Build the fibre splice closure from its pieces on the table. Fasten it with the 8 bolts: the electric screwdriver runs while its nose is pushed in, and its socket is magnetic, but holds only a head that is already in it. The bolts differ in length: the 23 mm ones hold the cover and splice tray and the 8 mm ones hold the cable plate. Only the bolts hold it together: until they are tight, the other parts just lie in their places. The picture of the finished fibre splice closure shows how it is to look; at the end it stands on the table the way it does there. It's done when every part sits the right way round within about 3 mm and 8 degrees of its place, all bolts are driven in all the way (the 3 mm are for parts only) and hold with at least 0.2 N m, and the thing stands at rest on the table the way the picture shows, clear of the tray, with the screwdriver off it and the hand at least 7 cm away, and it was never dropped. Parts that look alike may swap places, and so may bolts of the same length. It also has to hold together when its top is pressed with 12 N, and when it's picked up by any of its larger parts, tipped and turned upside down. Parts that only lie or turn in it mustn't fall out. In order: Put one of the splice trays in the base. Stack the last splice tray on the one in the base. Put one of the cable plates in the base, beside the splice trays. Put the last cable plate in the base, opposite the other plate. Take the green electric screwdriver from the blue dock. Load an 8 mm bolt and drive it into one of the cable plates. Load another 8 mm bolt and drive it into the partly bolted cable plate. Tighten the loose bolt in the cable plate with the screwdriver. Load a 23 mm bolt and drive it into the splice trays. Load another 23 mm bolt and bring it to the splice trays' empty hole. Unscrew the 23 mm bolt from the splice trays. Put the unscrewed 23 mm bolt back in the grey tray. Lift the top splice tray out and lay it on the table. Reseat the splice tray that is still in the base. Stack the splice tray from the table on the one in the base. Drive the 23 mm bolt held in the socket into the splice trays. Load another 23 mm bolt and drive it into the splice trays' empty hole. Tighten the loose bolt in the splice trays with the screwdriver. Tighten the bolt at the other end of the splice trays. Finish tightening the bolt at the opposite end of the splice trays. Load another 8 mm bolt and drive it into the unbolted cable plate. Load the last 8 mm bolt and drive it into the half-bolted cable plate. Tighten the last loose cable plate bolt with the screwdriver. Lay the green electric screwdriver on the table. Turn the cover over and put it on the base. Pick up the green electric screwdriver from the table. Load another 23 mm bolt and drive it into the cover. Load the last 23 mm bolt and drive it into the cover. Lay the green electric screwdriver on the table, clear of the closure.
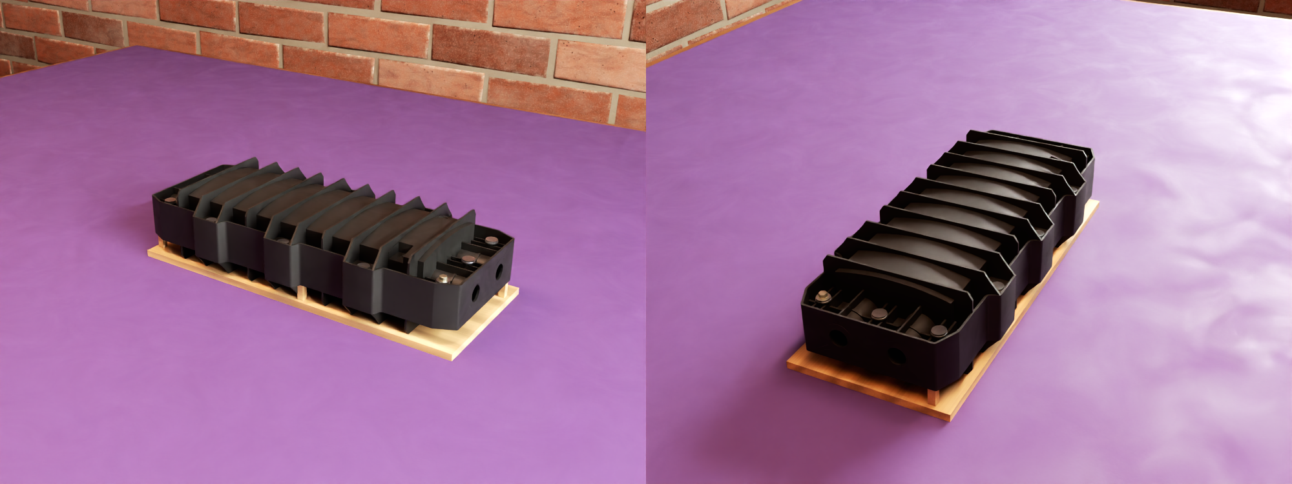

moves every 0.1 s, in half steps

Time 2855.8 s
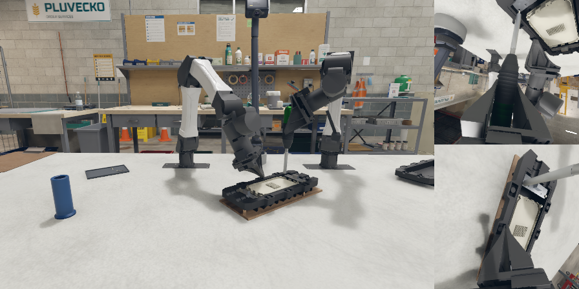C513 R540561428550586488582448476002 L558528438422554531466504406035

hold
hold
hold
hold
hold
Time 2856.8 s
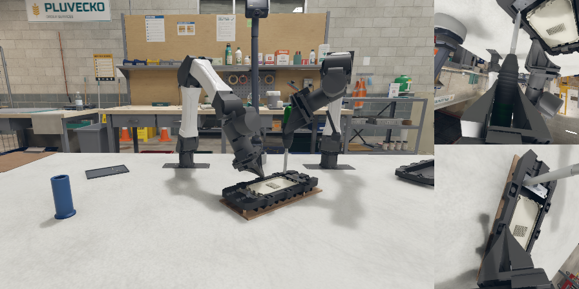C513 R540561428550586488582448476002 L558528438422554531466504406035

hold
hold
hold
hold
hold
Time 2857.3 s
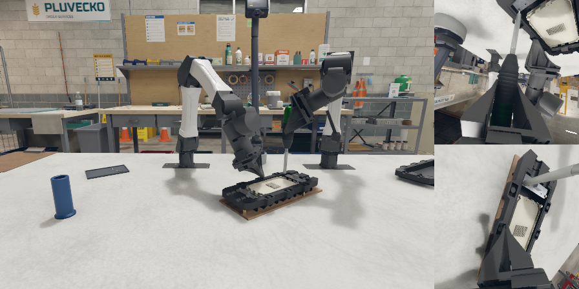C513 R540561428550586488582448476002 L558528438422554531466504406035

hold
hold
hold
hold
hold
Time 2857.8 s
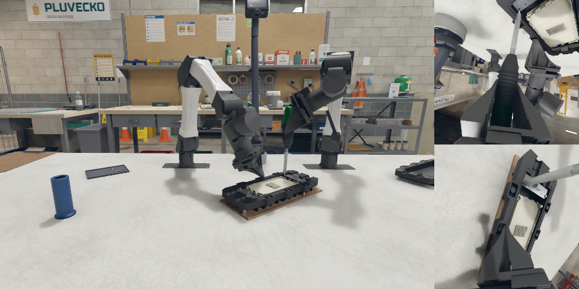C513 R540561428550586488582448476002 L558528438422554531466504406035

hold
hold
hold
hold
hold
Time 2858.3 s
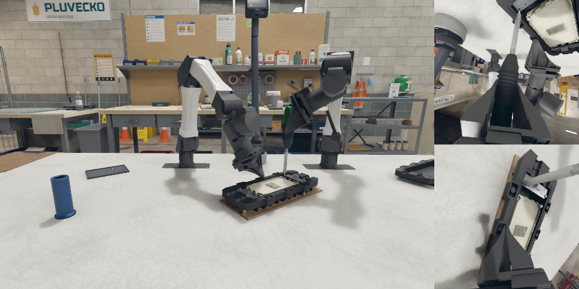C513 R540561428550586488582448476002 L558528438422554531466504406035

hold
hold
hold
hold
hold
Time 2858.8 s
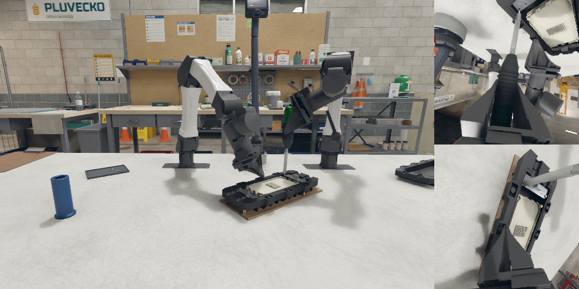C513 R540561428550586488582448476002 L558528438422554531466504406035

hold
hold
hold
hold
hold
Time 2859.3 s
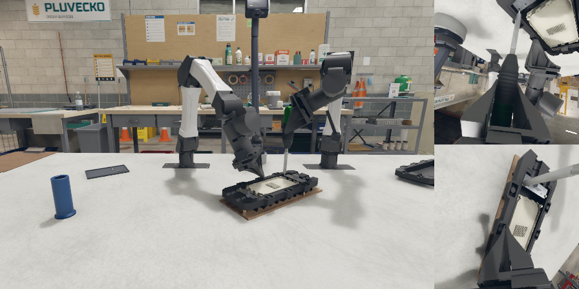C513 R540561428550586488582448476002 L558528438422554531466504406035

hold
hold
hold
hold
hold
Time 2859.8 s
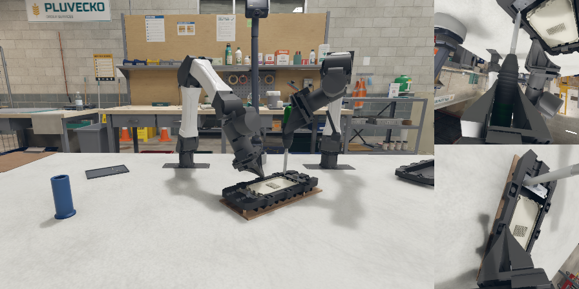C513 R540561428550586488582448476002 L558528438422554531466504406035

hold
hold
hold
hold
hold
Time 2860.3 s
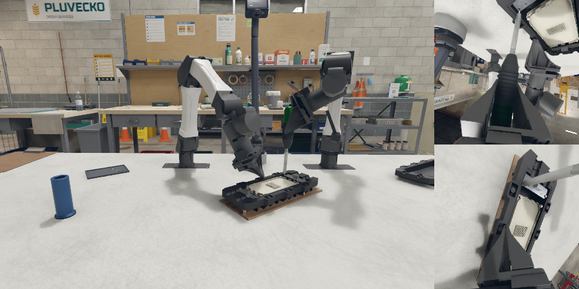C513 R540561428550586488582448476002 L558528438422554531466504406035

hold
hold
hold
hold
hold
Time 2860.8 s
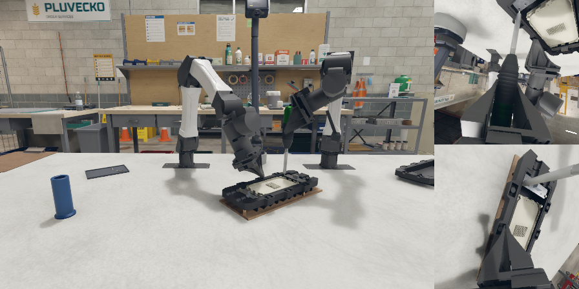C513 R540561428550586488582448476002 L558528438422554531466504406035

hold
hold
hold
hold
hold
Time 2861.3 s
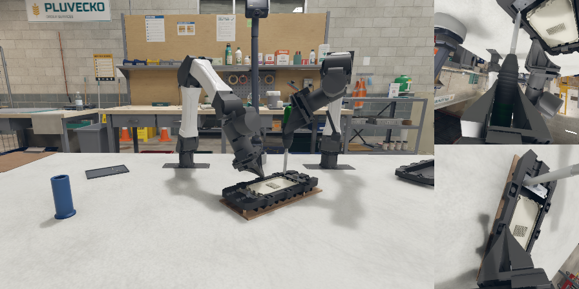C513 R540561428550586488582448476002 L558528438422554531466504406035

hold
hold
hold
hold
hold
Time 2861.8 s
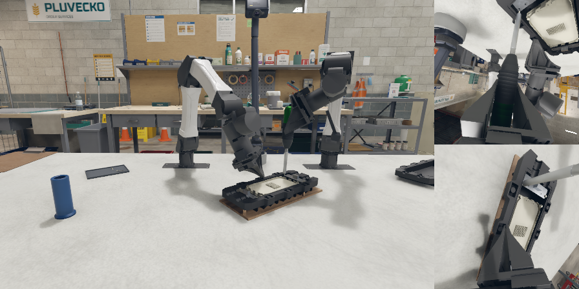C513 R540561428550586488582448476002 L558528438422554531466504406035

hold
hold
hold
hold
hold
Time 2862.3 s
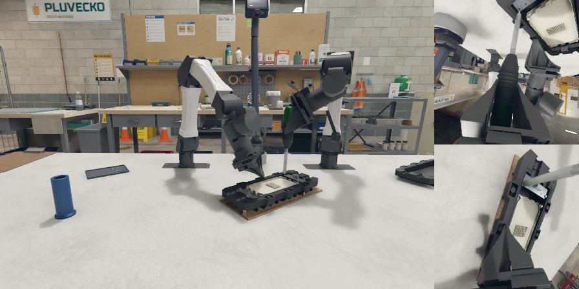C513 R540561428550586488582448476002 L558528438422554531466504406035

hold
hold
hold
hold
hold
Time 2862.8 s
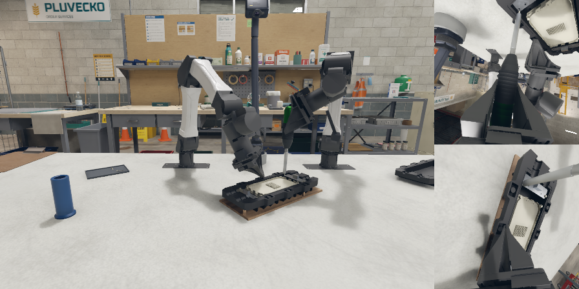C513 R540561428550586488582448476002 L558528438422554531466504406035

hold
hold
hold
hold
hold
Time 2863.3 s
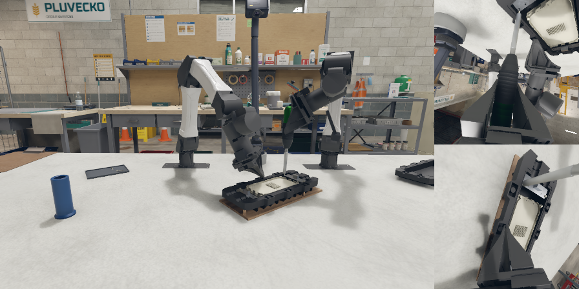C513 R540561428550586488582448476002 L558528438422554531466504406035

hold
hold
hold
hold
hold
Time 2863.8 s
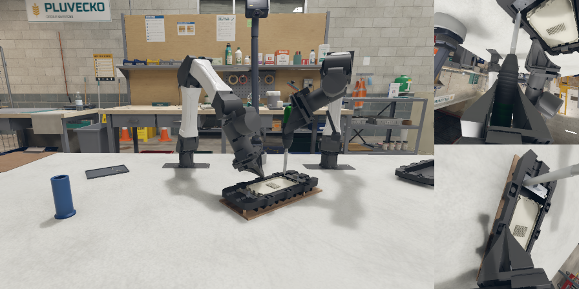C513 R540561428550586488582448476002 L558528438422554531466504406035

hold
hold
hold
hold
hold
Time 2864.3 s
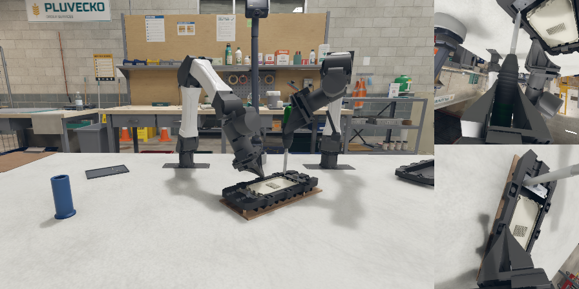C513 R540561428550586488582448476002 L558528438422554531466504406035

hold
hold
hold
hold
hold
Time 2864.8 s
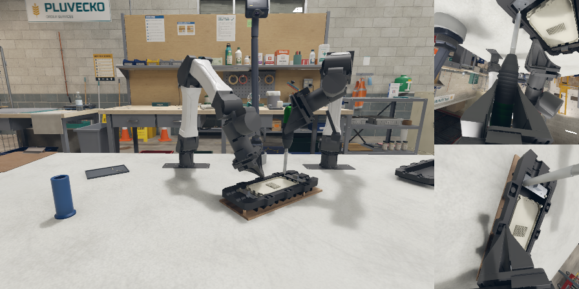C513 R540561428550586488582448476002 L558528438422554531466504406035

hold
L498504500504500500500
L496484502498502506500
L494456508488502514500
L494450508486502516500
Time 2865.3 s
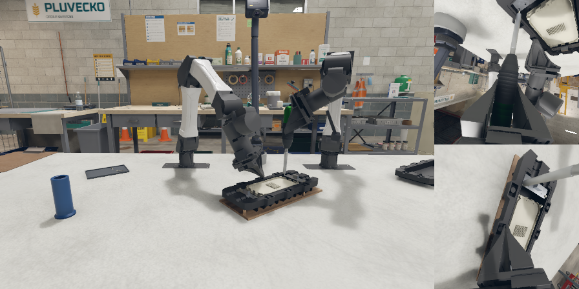C513 R540561428550586488582448476002 L558528438422554531466504406035

L492450508
hold
L492458506490502514500
hold
hold
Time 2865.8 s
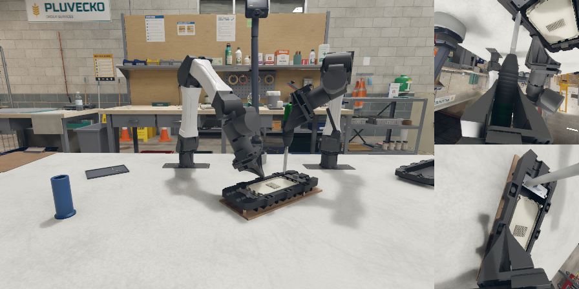C513 R540561428550586488582448476002 L558526438421553530466501406035

hold
hold
hold
hold
hold
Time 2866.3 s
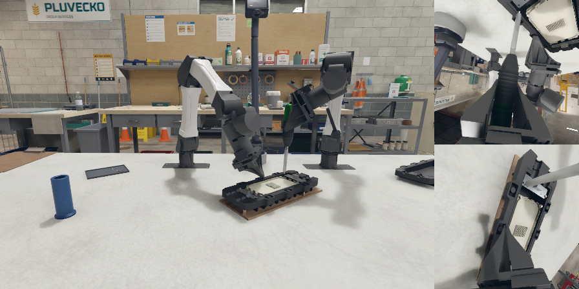C513 R540561428550586488582448476002 L558526438421553530466501406035

hold
hold
hold
hold
hold
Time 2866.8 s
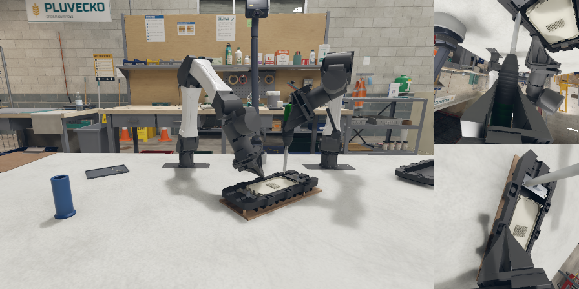C513 R540561428550586488582448476002 L558526438421553530466501406035

hold
hold
hold
hold
hold
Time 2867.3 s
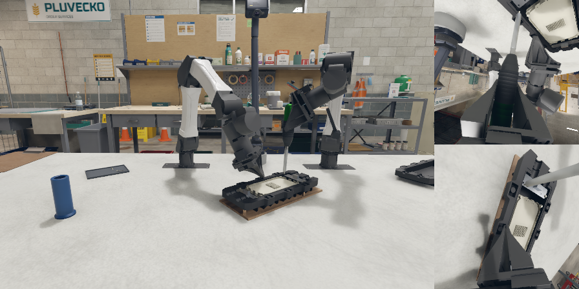C513 R540561428550586488582448476002 L558526438421553530466501406035

hold
hold
hold
hold
hold
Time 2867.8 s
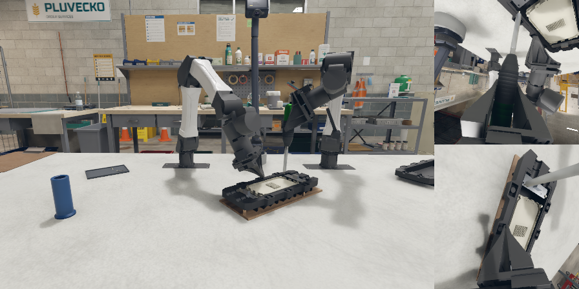C513 R540561428550586488582448476002 L558526438421553530466501406035

hold
hold
hold
hold
hold
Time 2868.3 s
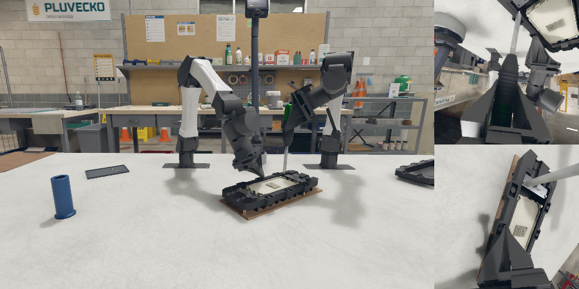C513 R540561428550586488582448476002 L558526438421553530466501406035

hold
hold
hold
hold
hold
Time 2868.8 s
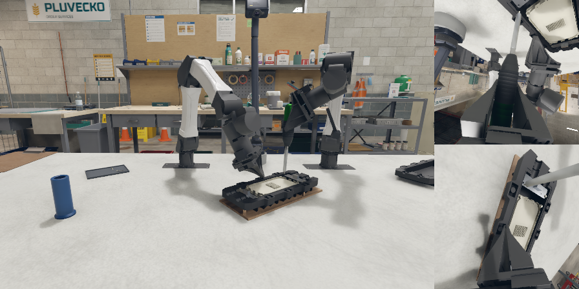C513 R540561428550586488582448476002 L558526438421553530466501406035

hold
hold
hold
hold
hold
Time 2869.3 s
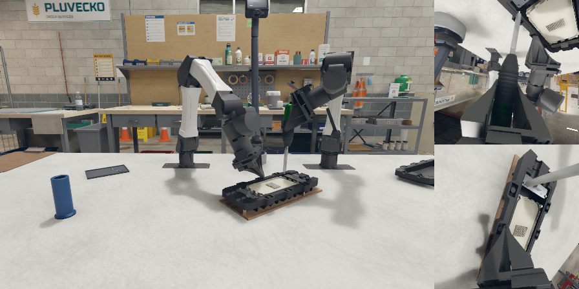C513 R540561428550586488582448476002 L558526438421553530466501406035

hold
hold
hold
hold
hold
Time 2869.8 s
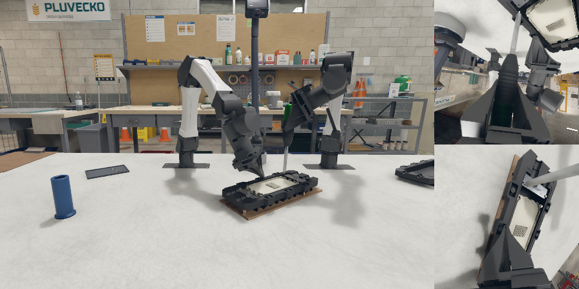C513 R540561428550586488582448476002 L558526438421553530466501406035

hold
hold
hold
hold
hold
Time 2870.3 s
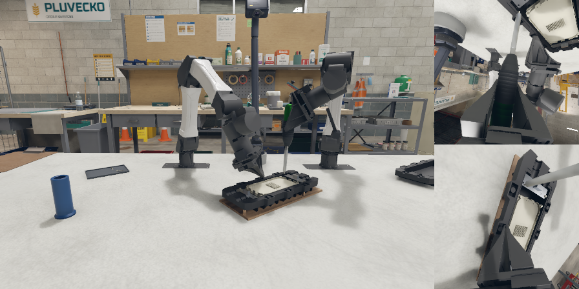C513 R540561428550586488582448476002 L558526438421553530466501406035

hold
hold
hold
hold
hold
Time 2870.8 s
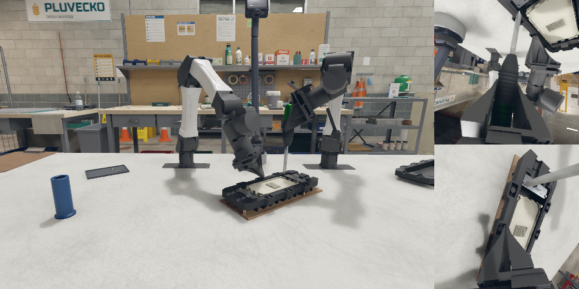C513 R540561428550586488582448476002 L558526438421553530466501406035

hold
hold
hold
hold
hold
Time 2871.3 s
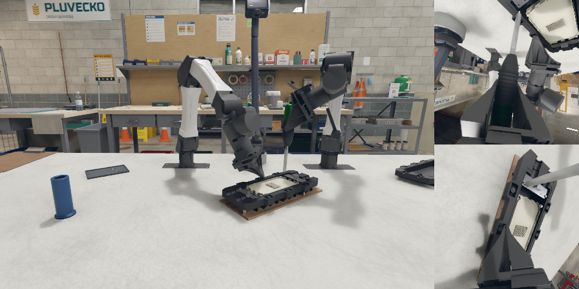C513 R540561428550586488582448476002 L558526438421553530466501406035

hold
hold
hold
hold
hold
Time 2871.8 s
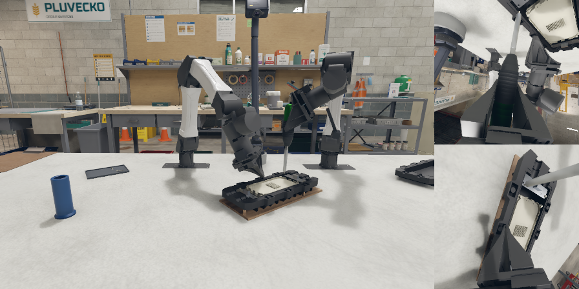C513 R540561428550586488582448476002 L558526438421553530466501406035

hold
hold
hold
hold
hold
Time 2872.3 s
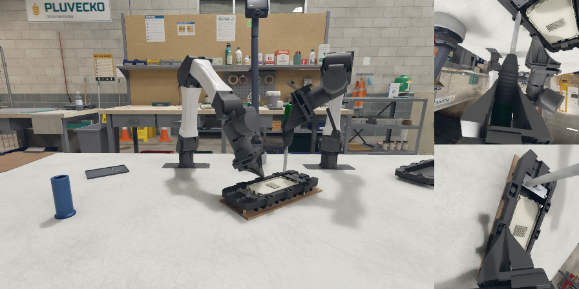C513 R540561428550586488582448476002 L558526438421553530466501406035

hold
hold
hold
hold
hold
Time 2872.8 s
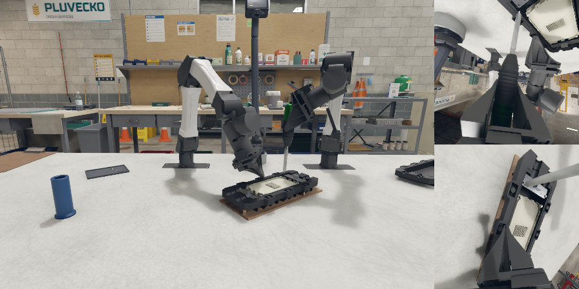C513 R540561428550586488582448476002 L558526438421553530466501406035

hold
hold
hold
hold
hold
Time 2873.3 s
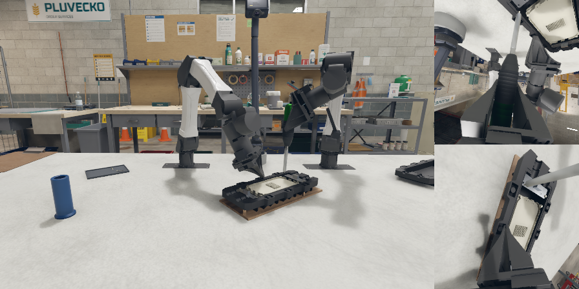C513 R540561428550586488582448476002 L558526438421553530466501406035

hold
hold
hold
hold
hold
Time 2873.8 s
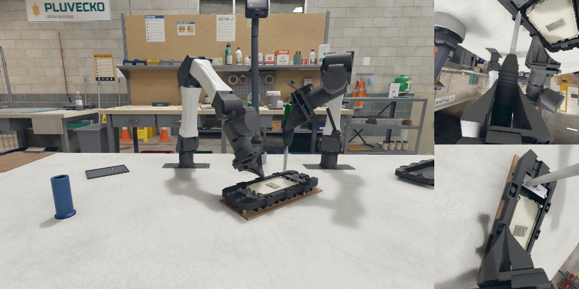C513 R540561428550586488582448476002 L558526438421553530466501406035

hold
hold
hold
hold
hold
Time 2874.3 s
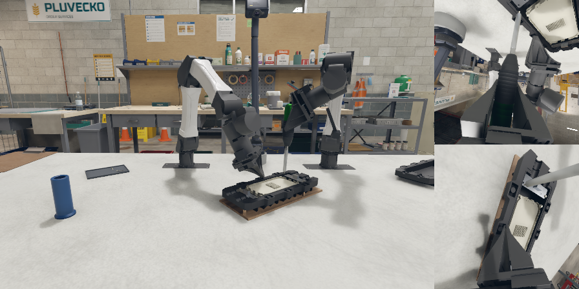C513 R540561428550586488582448476002 L558526438421553530466501406035

hold
hold
hold
hold
hold
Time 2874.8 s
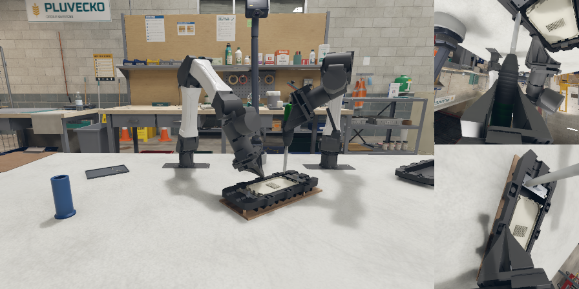C513 R540561428550586488582448476002 L558526438421553530466501406035

hold
hold
hold
hold
hold
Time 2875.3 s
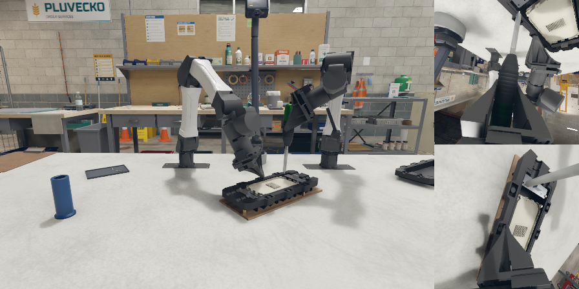C513 R540561428550586488582448476002 L558526438421553530466501406035

hold
hold
hold
hold
hold
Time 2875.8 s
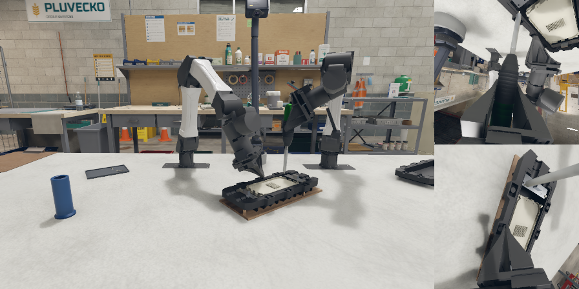C513 R540561428550586488582448476002 L558526438421553530466501406035

hold
hold
hold
hold
hold
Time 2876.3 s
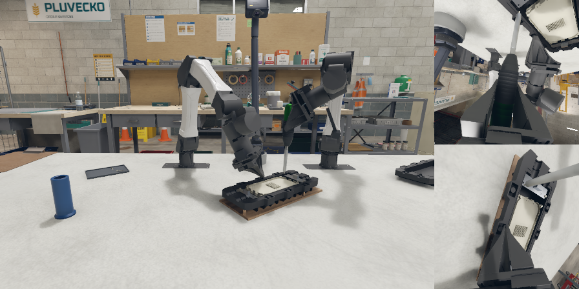C513 R540561428550586488582448476002 L558526438421553530466501406035

hold
hold
hold
hold
hold
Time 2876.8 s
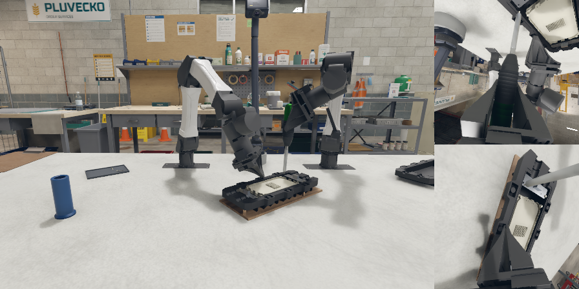C513 R540561428550586488582448476002 L558526438421553530466501406035

hold
hold
hold
hold
hold
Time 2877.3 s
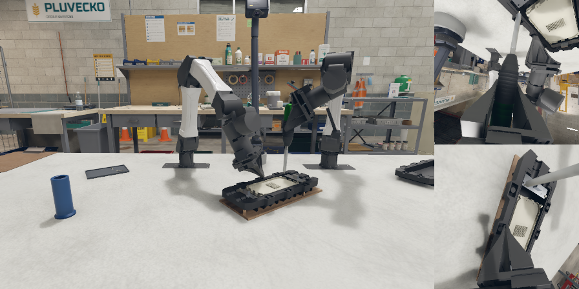C513 R540561428550586488582448476002 L558526438421553530466501406035

hold
hold
hold
hold
hold
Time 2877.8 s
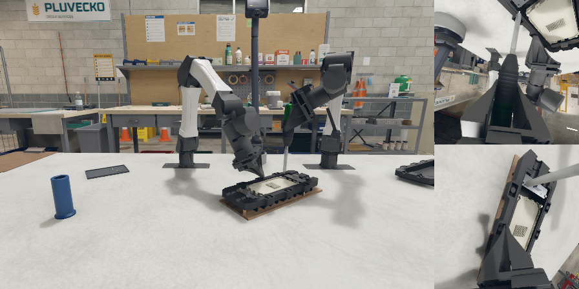C513 R540561428550586488582448476002 L558526438421553530466501406035

hold
hold
hold
hold
L492466504
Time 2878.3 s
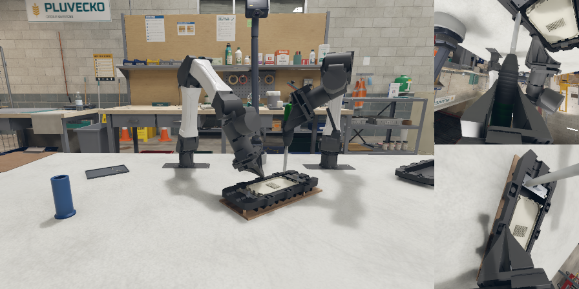C513 R540561428550586488582448476002 L558526438421553530466501406035

L496466504492498508500
L498466504
L498466504494496506500
hold
L496466504494498508500
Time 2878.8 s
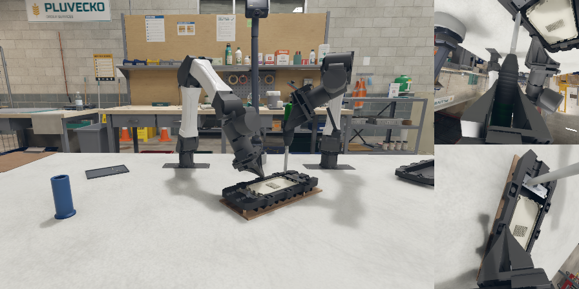C513 R540561428550586488582448476002 L558526438421554529467502406035

hold
hold
L494466502
hold
hold
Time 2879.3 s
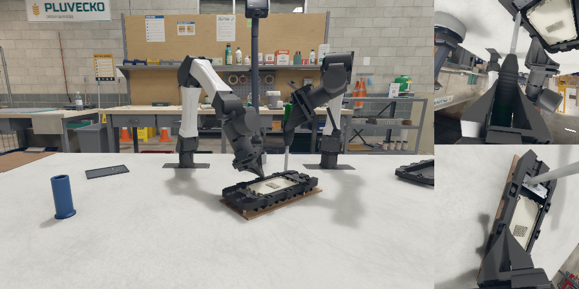C513 R540561428550586488582448476002 L558526438421554529467502406035

hold
hold
hold
hold
hold
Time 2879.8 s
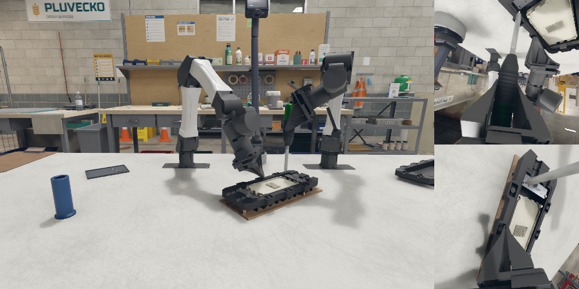C513 R540561428550586488582448476002 L558526438421554529467502406035

hold
hold
hold
hold
hold
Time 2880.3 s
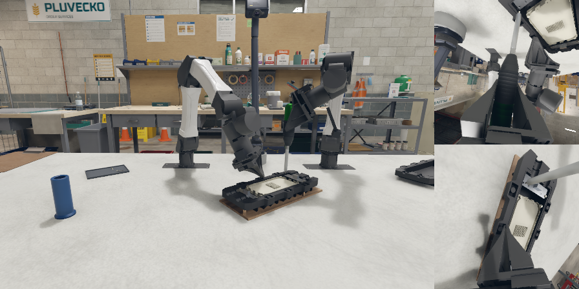C513 R540561428550586488582448476002 L558526438421554529467502406035

hold
hold
hold
hold
hold
